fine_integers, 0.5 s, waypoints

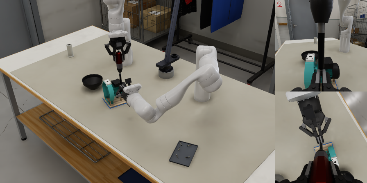R 459 82 338, 0 0 -100, 81 -58 0, 30. L 467 104 165, -34 -93 -12, -94 34 0, 2. Camera 1416 1238 1095, -57 -61 -54, -71 70 -4
45887,8193,33847,-27917,-14379,-48,3007,46709,10352,16458,10194,-14504,9036,189

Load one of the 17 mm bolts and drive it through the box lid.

46015,8193,33943,-27697,-14736,51,1924,46694,10337,16710,10207,-14505,9043,32
